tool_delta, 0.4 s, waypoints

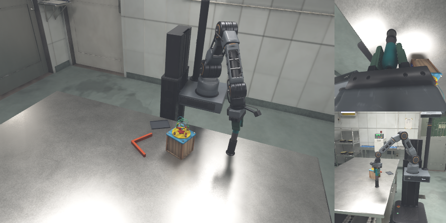R 382 693 970, 17 98 -12, -54 -1 -84, 30. Base. Camera 872, 3 54 84, 100 -5 0

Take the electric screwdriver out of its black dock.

R508501461500500500470
